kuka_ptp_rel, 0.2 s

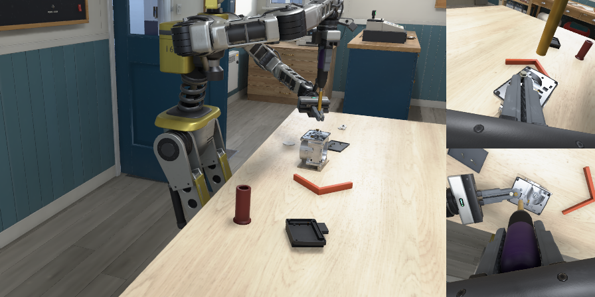R joints 100 -4 -80 75 97 -102 -132, 406 94 1102, 0 0 -100, 54 -84 1, 35. L joints 16 63 -49 110 -34 23 -99, 407 129 917, 41 -88 -24, -91 -43 0, 3. Torso joints 445. Base. Camera 616 -1488 1338, -31 89 -33, 94 34 3

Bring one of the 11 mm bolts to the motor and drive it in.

R: PTP_REL {A1 -0.98, A2 -0.56, A3 -0.58, A4 -0.24, A5 -0.88, A6 0.88, A7 -0.23}
R: GRIP(25.4)
L: PTP_REL {A1 1.84, A2 -1.60, A3 -1.65, A4 -0.89, A5 -1.41, A6 -0.39, A7 1.30}
L: GRIP(0.0)
